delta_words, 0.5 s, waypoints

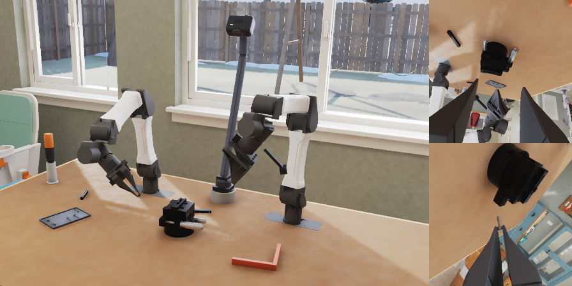R -246 595 1420, 70 58 -42, 71 -59 38, 8. L 83 503 1343, -58 79 18, -30 0 -95, 64. Camera 728, 1 28 96, 100 -2 0

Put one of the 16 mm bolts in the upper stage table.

R right 63 up 6 away 9 tipnear 23 ccw 23 tipleft 2 close 5 L right 0 tipaway 0
